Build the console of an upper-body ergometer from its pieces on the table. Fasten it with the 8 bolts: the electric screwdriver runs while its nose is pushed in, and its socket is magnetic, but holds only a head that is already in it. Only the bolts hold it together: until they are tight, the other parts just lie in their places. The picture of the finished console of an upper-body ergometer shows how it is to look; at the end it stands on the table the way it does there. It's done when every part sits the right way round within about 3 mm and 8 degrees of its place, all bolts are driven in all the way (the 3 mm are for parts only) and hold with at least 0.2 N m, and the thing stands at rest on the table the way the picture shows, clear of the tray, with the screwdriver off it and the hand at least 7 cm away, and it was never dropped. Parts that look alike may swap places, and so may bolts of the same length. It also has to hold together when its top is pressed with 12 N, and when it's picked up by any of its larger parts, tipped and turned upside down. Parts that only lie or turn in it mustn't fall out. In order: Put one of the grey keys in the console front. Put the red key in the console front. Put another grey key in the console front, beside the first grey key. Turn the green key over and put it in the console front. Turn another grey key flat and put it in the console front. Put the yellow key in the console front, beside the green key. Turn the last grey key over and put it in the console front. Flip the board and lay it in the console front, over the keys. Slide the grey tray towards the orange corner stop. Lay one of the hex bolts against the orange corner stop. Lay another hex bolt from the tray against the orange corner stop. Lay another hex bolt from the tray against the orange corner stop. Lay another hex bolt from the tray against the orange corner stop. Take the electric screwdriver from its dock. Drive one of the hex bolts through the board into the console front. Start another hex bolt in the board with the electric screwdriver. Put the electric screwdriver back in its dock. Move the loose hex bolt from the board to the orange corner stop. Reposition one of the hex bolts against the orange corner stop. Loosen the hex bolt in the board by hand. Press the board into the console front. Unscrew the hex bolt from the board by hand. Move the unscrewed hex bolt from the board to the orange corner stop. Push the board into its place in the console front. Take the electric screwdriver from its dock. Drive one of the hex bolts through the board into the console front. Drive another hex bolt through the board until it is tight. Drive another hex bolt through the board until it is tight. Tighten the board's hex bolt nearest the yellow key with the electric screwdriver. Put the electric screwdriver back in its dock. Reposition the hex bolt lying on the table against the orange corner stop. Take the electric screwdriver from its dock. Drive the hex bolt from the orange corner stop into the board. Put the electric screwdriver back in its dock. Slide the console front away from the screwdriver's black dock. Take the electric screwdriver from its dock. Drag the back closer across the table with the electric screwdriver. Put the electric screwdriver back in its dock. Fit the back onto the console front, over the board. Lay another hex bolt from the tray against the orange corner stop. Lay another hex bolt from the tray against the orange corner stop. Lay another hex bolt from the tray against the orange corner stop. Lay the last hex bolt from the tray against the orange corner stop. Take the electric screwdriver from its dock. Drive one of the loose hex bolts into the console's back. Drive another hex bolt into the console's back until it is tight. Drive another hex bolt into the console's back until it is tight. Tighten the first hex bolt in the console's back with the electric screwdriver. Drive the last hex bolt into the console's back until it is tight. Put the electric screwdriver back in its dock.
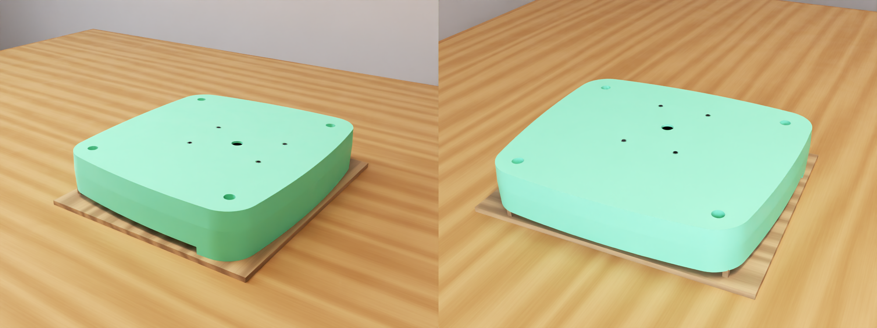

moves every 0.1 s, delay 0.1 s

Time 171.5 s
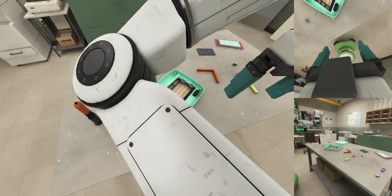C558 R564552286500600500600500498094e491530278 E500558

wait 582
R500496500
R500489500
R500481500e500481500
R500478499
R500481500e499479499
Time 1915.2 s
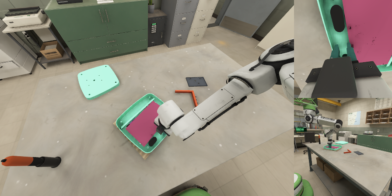C556 R519644292500600500427500568026e592543308 E480556

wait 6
R500499499
hold
hold
R500499500
hold
hold
hold
R500500500500500500509
hold
hold
hold
hold
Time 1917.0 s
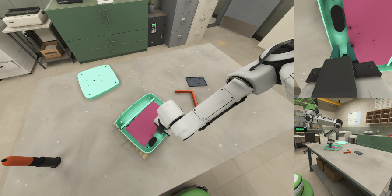C556 R519644292500600499427500568029e592542308 E480556

hold
R499499500
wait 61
R500499500501500501503
hold
hold
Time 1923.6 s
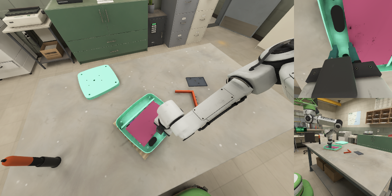C556 R519644292500600500427500568035e592543308 E480556

R499500500500500500500
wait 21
R499500500500500500505
hold
hold
hold
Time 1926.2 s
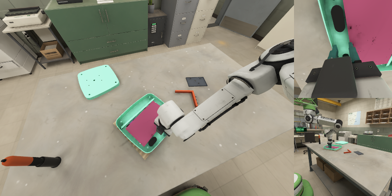C556 R519644292500600500427500568037e592543308 E480556

hold
hold
hold
hold
hold
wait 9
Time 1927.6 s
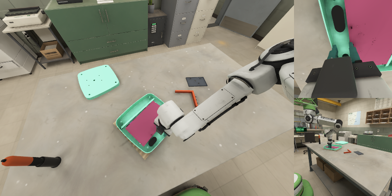C556 R519644292500600500426500568038e592542308 E480556

hold
hold
hold
hold
hold
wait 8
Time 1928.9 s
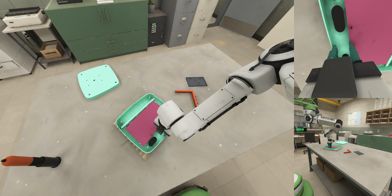C556 R519644292500600500426500567038e591542308 E480556

hold
hold
hold
hold
hold
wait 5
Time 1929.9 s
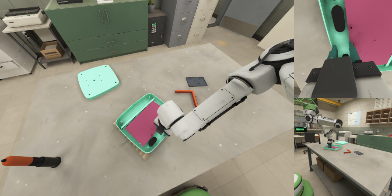C556 R519644292500600500426500568038e591542308 E480556

hold
hold
hold
hold
hold
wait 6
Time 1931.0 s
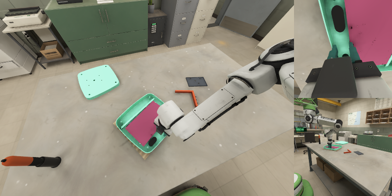C556 R519644292500600500426500568038e591542308 E480556

hold
hold
hold
hold
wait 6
R500500500500502500506
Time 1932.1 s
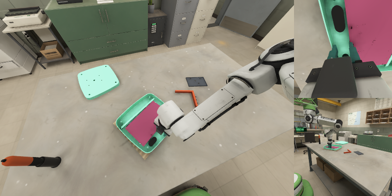C556 R519644292500600500426500568038e591542308 E480556

hold
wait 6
R500500500500502500500
hold
hold
hold
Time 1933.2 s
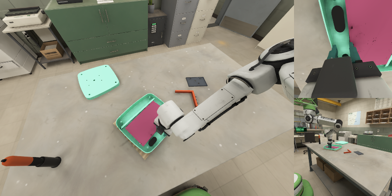C556 R519644292500600500426500567039e591542308 E480556

hold
hold
hold
hold
hold
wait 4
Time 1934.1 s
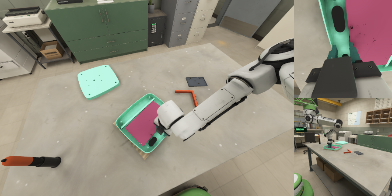C556 R519644292500600500426500567039e591542308 E480556

hold
hold
hold
hold
hold
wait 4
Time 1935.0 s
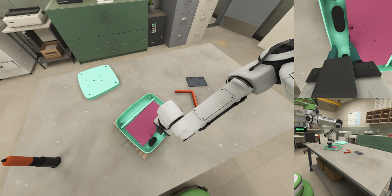C556 R519644292500600500426500567039e591542308 E480556

hold
hold
hold
hold
hold
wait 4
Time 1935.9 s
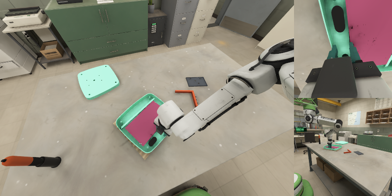C556 R519644292500600500426500567039e591542308 E480556

hold
hold
hold
hold
hold
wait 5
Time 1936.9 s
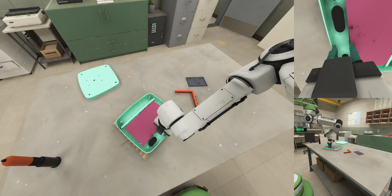C556 R519644292500600500426500567039e591542308 E480556

hold
hold
hold
hold
hold
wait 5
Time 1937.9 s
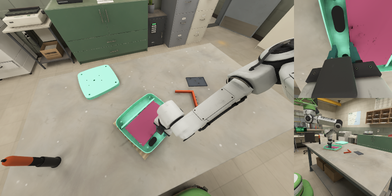C556 R519644292500600500426500567039e591542308 E480556

hold
hold
hold
hold
hold
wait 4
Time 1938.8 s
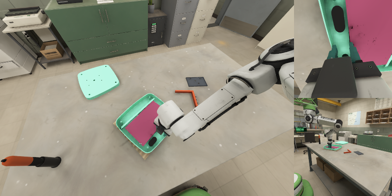C556 R519644292500600500426500567040e591542308 E480556

hold
hold
R501500500500502500508
hold
hold
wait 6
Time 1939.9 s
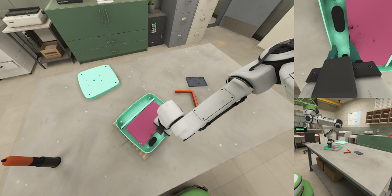C556 R519644292500600500426500567040e591542308 E480556

hold
hold
hold
hold
hold
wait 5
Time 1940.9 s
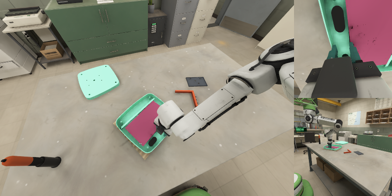C556 R519644292500600500426500567040e591542308 E480556

hold
hold
hold
hold
hold
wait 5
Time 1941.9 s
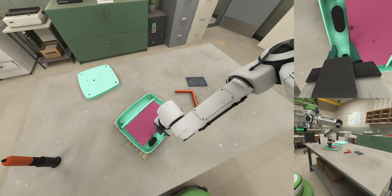C556 R519644292500600500426500567040e592542308 E480556

hold
hold
hold
hold
hold
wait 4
